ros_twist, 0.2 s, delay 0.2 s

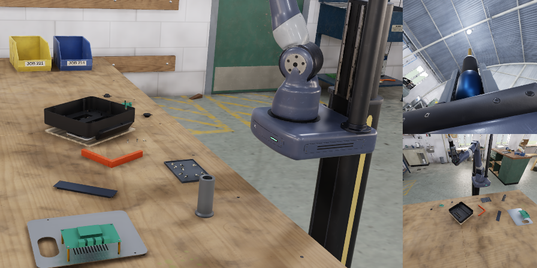R 541 -382 709, 75 -7 66, -66 -11 74, 34. Base. Camera 1024 1420 664, -39 -86 -33, -92 39 8

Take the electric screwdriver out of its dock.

twist: {linear: {x: 0.134, y: 0.197, z: -0.237}, angular: {x: -0.75, y: 0.93, z: 0.40}}
gripper: {position: 0.000}
cmd_vel: {linear: {x: 0.000, y: 0.000}, angular: {z: 0.00}}
